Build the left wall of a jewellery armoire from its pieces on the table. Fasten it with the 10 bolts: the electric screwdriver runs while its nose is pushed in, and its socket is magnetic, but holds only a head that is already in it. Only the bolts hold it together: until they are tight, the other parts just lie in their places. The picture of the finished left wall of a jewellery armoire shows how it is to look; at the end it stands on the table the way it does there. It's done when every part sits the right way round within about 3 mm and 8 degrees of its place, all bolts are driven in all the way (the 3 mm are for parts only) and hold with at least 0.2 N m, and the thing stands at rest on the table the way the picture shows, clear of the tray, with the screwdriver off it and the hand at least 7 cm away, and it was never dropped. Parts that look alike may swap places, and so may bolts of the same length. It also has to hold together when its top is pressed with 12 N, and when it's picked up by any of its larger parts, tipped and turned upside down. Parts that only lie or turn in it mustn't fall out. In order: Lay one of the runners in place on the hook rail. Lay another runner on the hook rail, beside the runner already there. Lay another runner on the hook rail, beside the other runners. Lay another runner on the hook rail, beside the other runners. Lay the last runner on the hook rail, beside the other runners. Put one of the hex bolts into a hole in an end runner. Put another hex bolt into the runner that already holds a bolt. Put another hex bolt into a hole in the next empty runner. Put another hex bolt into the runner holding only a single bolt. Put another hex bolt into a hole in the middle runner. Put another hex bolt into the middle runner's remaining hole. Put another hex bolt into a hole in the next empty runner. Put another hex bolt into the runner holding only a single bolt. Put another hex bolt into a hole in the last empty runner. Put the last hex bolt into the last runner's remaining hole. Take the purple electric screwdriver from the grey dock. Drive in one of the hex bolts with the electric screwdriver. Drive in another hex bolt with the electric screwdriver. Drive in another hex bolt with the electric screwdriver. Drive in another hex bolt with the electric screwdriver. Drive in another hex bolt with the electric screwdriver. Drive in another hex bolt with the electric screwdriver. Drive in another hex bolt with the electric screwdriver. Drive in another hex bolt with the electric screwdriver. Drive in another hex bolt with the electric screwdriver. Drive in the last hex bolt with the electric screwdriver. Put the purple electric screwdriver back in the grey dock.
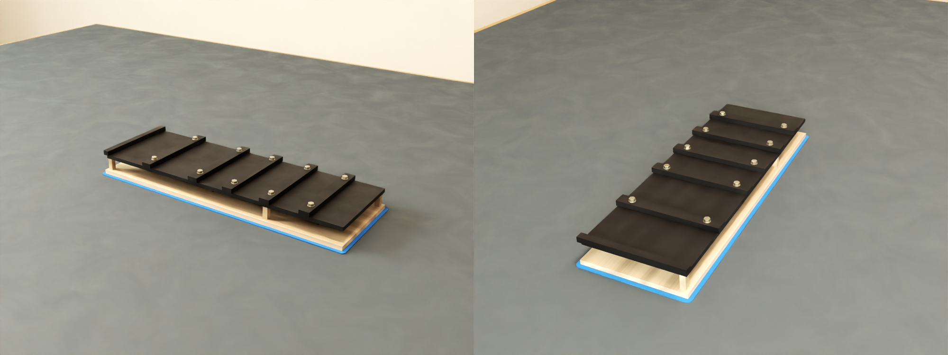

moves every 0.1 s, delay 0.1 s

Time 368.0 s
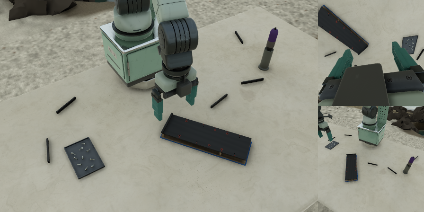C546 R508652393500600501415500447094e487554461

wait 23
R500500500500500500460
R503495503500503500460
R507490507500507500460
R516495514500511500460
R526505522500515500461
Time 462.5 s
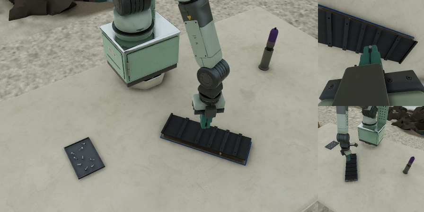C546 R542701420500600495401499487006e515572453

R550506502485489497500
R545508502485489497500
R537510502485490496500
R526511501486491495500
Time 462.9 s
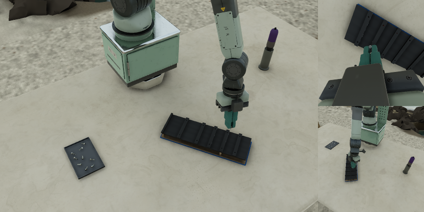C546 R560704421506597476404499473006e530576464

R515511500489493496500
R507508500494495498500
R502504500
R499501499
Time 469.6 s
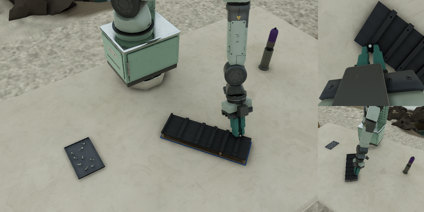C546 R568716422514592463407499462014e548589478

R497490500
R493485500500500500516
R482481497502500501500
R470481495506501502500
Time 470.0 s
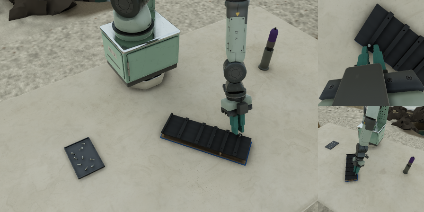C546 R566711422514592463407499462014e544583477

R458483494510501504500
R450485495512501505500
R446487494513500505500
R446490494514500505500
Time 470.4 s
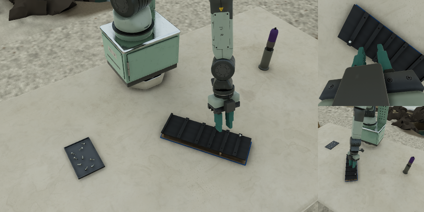C546 R551705420509596474407499464030e528574464

R445492493514501506500
R447494493514501506500e431500465
R447495494514501505500
R444496494514501505500
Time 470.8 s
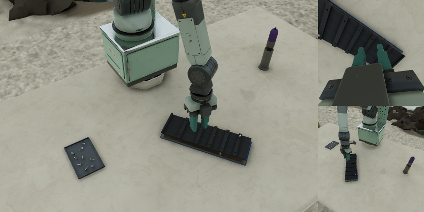C546 R525701417500600496407499464030e492571444

R446497495514500505500
R447499494514500505500
R447501493514501505500
R446502491514501505500
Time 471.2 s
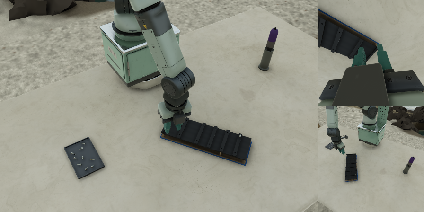C546 R503700415494599516407500465030e474574438

R446502491514501505500
R449502492514501505500
R447503492514501506500
R446505492514500506500
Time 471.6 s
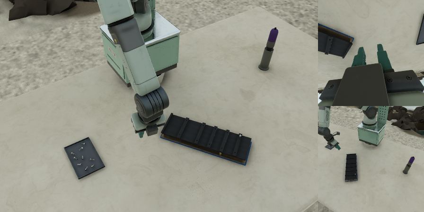C546 R480700411487592536406500466030e462583433

R447505492513500505500
R445506492514501505500e478531489
R446508492514501505500
R448511493514500505500
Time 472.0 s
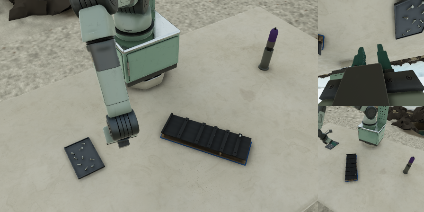C546 R460702408482584552406500467030e456591430

R451514494513500505500
R453517494513500506500
R462518495513500505500
R471519496513500505500
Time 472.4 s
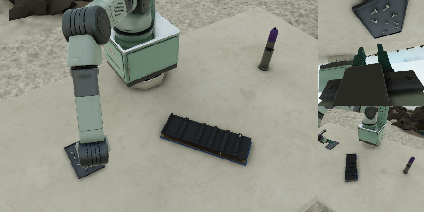C546 R439708405477570567405500468030e451610425

R482518497511500505500
R491515499509500504500
R497509500
hold
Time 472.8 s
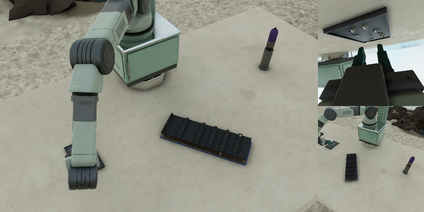C546 R430715404474556579405500469030e452633422

hold
hold
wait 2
R500502500500500500481
R499504500
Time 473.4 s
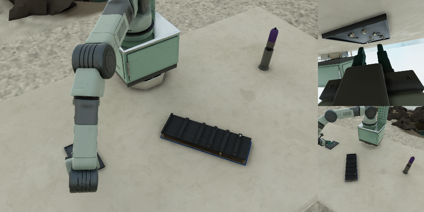C546 R430716404474556579405500468030e452633422

R499506500
R499506499500499500500
R499506499
R499506500
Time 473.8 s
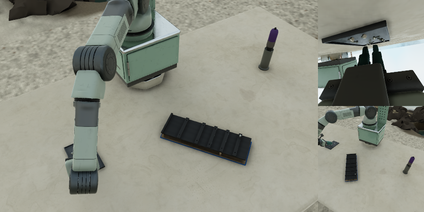C546 R430718404473556579405500468011e452636422

R499505500
R500504500
R500503500
R500504500
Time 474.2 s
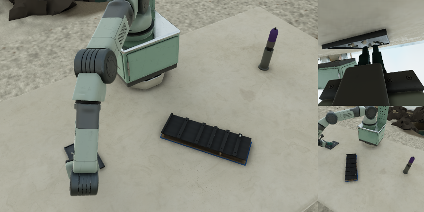C546 R429720404473556579405500468011e452637422

hold
R500502500
R500502499
R500502499500500500489
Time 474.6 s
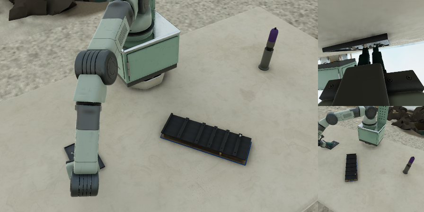C546 R429721404473556579405500468011e453639422

hold
hold
hold
hold
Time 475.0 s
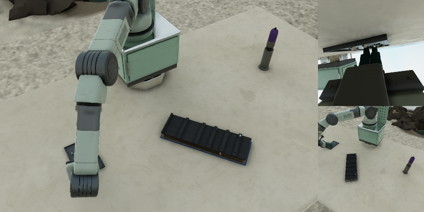C546 R430721404473555579405500468006e453640422

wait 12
R500501501
R502497501
R506490501
R516482499498498499500
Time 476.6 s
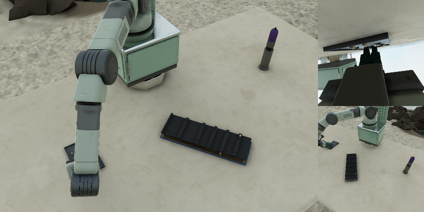C546 R430720404473555579405500468006e453638422

R527478499495496498500
R539477499490494496500e509443500
R548479501487493495500
R553482502486491493500
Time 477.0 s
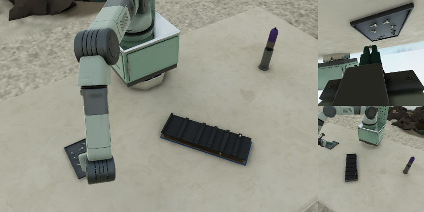C546 R445710404470566569408499460006e457615422

R555484502486491492500
R554488501487491492500
R556490499487491492500e518467510
R553492499487491492500
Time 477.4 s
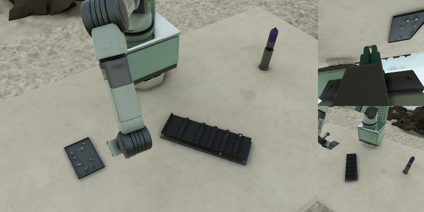C546 R466705404469580552414500449006e464599425

R553493499487491491500
R552494500487491490500
R551495501488491490500
R553495500488491490500
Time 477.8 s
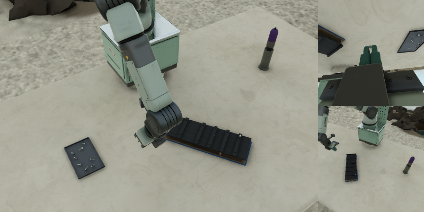C546 R488702404475591532422500438006e471588429

R553496499488491490500e514487508
R556496497488490488500
R555497497489490488500
R557498497489491488500
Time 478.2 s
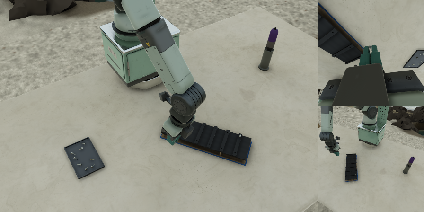C546 R511701404486598513431500427006e478582433

R555500498490491488500
R555502499491491487500
R555503500491490487500
R552504501491490487500
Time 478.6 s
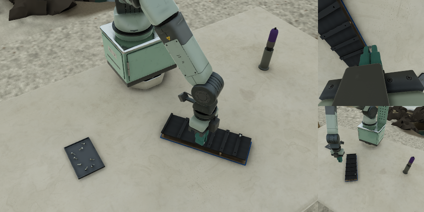C546 R534701403503600498442500419006e486581435

R549505501491491487500
R544508501492491486500
R538510500492491486500
R525512500494492487500
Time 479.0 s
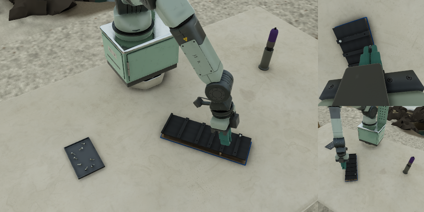C546 R556705403526596487455500411006e497584435

R515513500495494490500
R507510500497496494500
hold
hold
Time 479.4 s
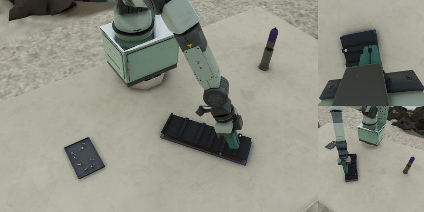C546 R560708404536592484461500408006e499586435

R499500499500500500500
hold
R500500500
hold
R499502500
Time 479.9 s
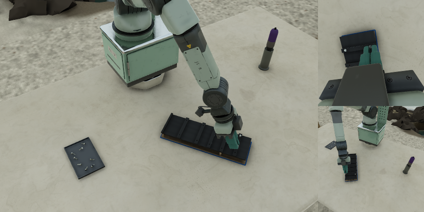C546 R560708403536592484461500408006e499587435

R497505499
R497508499
R499508499
R500508500
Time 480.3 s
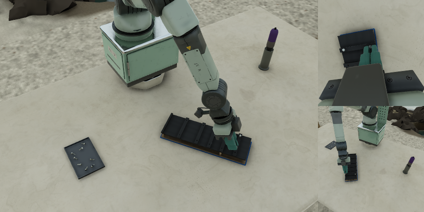C546 R559711403536592484461500408006e500588434

R500507501
R500507501
R501505500
R500504500
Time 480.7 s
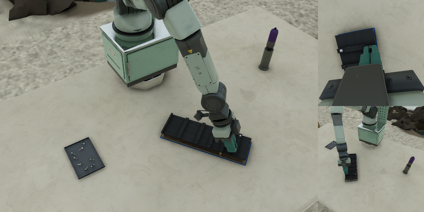C546 R559713403536592484461500408006e502590434

hold
R500502500
R500502500
R500502500
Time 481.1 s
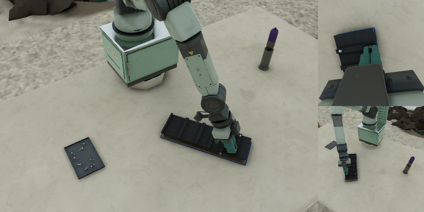C546 R560715403536592484461500408006e502590434

R500502500
hold
R500502500
hold
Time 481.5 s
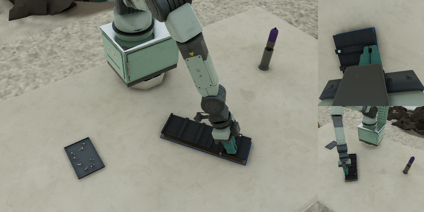C546 R560715403536592484461500408006e503591434

hold
hold
hold
hold
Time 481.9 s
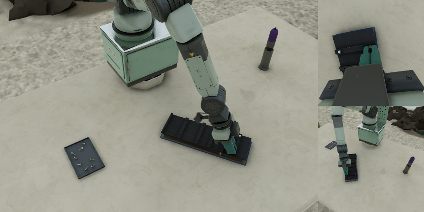C546 R559716403536592484461500408006e503591434

hold
hold
hold
hold
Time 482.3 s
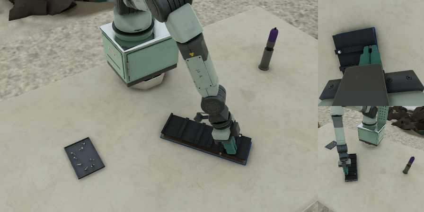C546 R560716403536592484461500408006e503591434

hold
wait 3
R500501501
R500501501500500500515
R500501501500500500508
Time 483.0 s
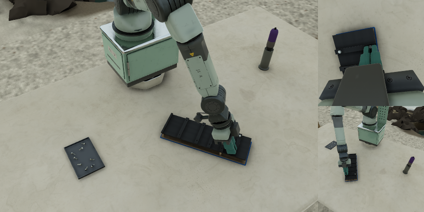C546 R560716404536592484461500408006e503591434

R500500500
hold
hold
hold
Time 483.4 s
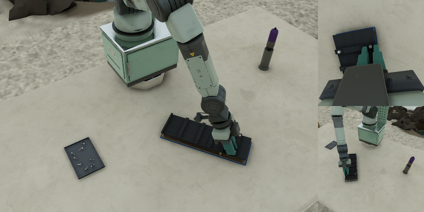C546 R560716404536592484461500408014e504591434

R500499500
R500497500
R498493500
R494487500
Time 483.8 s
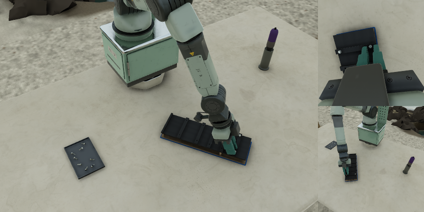C546 R559715404536592484461500408014e503591434

R484482502501500501516
R472478505502500504500
R463479506503499508500
R456482506505499511500e460485500
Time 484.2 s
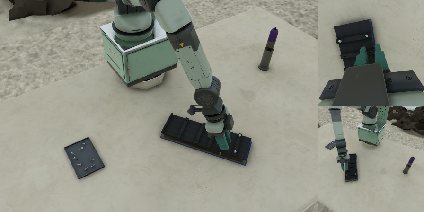C546 R549706405531594486461500408030e492582435

R451487506506499513500e460490499
R449491505506499514500
R447494505506499514500
R447496506506499513500
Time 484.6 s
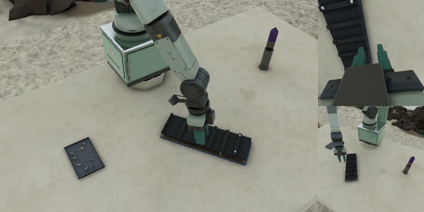C546 R530702407515599494462500407030e480579435

R448497507506499514500
R449496508506499514500
R450496508505499514500e488495504
R450498507505500514500
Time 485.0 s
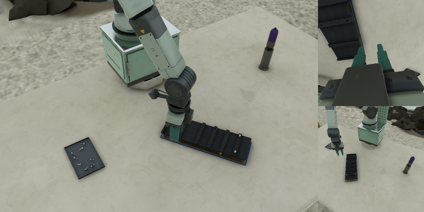C546 R506700411493600503464500407030e471575437

R449498506505500514500
R447498506506499514500
R449499505506499514500
R449501504505499514500
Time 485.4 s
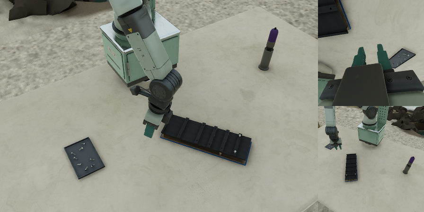C546 R484699413473596511465500406030e468574438

R450503503505499514500
R451505504505499514500e495509494
R450506505505499514500
R449507508505499514500
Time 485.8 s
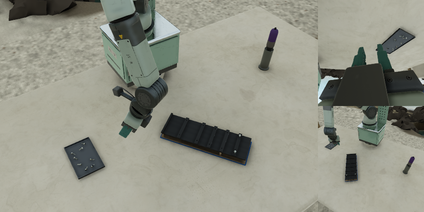C546 R463701415455588517466500406030e466577436

R450508509505499514500
R453510507505499514500
R454512506504499514500
R453515507504499514500
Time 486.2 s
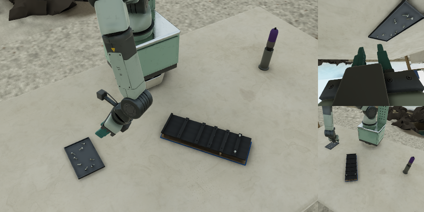C546 R445704418440577522467501406030e466582433

R458518506505499514500e499531484
R468520504505499514500
R479519503504499513500
R489516501503499510500
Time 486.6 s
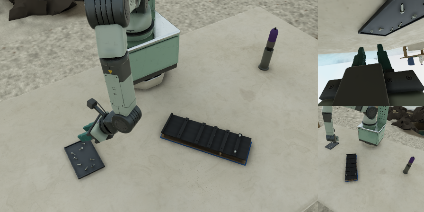C546 R428713420425560526468500405030e467598425

R496512500502499507500
R499506500
hold
hold
